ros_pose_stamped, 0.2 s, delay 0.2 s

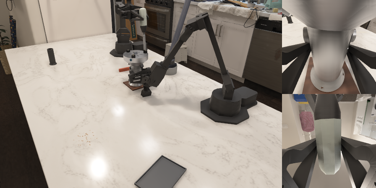R 211 40 356, -18 98 -10, -98 -18 -2, 34. L 263 38 82, -15 -98 -14, -99 15 -1, 60. Camera 831 974 565, -47 -73 -49, -84 54 0
right_pose: {position: {x: 0.2115, y: 0.0399, z: 0.3556}, orientation: {x: -0.576, y: 0.470, z: 0.509, w: 0.434}}
right_gripper: {position: 0.0342}
left_pose: {position: {x: 0.2627, y: 0.0376, z: 0.0815}, orientation: {x: 0.490, y: -0.572, z: 0.431, w: 0.496}}
left_gripper: {position: 0.0604}

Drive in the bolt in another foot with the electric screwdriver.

right_pose: {position: {x: 0.2078, y: 0.0399, z: 0.3498}, orientation: {x: -0.576, y: 0.468, z: 0.511, w: 0.434}}
right_gripper: {position: 0.0294}
left_pose: {position: {x: 0.2627, y: 0.0378, z: 0.0816}, orientation: {x: 0.490, y: -0.572, z: 0.431, w: 0.496}}
left_gripper: {position: 0.0563}
